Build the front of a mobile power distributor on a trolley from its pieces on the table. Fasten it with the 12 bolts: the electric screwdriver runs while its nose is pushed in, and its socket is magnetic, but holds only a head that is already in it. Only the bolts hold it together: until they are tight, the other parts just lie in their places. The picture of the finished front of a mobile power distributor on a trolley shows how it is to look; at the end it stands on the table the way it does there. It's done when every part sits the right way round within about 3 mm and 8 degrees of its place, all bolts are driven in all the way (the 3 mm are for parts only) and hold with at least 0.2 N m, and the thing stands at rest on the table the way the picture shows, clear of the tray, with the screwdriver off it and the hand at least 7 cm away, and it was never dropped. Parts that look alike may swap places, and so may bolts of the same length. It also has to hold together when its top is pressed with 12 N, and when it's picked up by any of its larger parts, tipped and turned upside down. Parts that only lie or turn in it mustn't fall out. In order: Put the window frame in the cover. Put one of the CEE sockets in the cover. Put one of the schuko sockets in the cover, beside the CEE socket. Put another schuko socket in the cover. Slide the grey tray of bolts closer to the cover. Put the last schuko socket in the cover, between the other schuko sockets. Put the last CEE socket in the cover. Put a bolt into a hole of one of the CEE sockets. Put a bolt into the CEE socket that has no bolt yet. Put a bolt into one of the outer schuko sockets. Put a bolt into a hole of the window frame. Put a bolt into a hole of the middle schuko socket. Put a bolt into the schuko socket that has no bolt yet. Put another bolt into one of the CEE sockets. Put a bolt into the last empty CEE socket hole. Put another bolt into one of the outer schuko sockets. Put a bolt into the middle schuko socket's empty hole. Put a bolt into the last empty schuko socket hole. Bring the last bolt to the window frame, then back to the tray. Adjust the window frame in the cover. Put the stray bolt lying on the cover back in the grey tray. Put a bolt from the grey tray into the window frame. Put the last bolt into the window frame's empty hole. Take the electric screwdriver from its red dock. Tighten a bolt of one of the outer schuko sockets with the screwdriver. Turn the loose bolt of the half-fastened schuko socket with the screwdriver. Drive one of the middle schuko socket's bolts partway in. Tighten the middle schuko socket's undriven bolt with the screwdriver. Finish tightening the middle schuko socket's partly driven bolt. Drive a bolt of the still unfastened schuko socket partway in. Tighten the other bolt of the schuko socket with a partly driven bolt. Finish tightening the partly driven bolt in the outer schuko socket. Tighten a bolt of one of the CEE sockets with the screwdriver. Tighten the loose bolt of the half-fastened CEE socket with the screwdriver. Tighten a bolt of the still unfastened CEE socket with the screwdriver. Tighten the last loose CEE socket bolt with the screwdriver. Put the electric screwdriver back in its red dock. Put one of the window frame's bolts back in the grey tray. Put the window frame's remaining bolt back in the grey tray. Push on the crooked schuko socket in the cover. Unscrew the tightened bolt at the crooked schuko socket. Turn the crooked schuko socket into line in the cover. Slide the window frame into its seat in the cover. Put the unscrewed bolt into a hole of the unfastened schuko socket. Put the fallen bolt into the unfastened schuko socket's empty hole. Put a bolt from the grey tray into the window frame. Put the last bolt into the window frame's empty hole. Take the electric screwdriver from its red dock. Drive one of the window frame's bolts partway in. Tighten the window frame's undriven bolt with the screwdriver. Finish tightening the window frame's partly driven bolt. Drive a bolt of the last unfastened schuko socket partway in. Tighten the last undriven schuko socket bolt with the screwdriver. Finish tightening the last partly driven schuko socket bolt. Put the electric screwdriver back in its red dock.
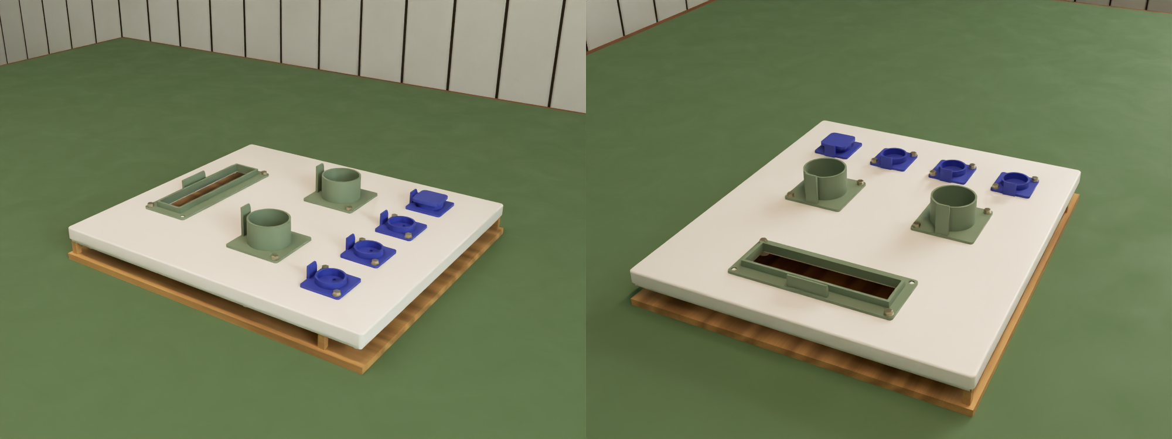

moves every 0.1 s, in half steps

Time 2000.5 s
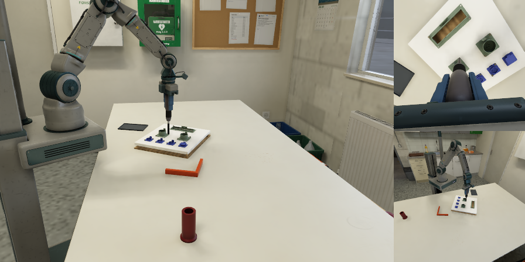C520 R470602598497600506555507417034e409485572

R517502474517502512500
R515504475517500512500
R516504477517500512500
R516506477517500512500
R516506477517500512500
